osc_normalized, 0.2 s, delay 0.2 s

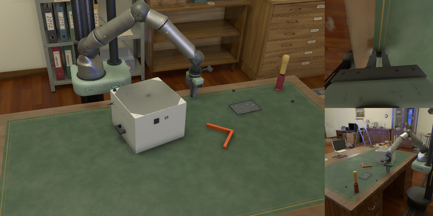R 324 513 15, 0 0 -100, 98 17 0, 15. Base. Camera 1854 -133 1065, -78 24 -57, 28 96 2

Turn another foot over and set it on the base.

[0.020, -0.031, 0.186, 0.044, 0.011, 0.000, 0.99, 0.000, 0.000, 0.000]
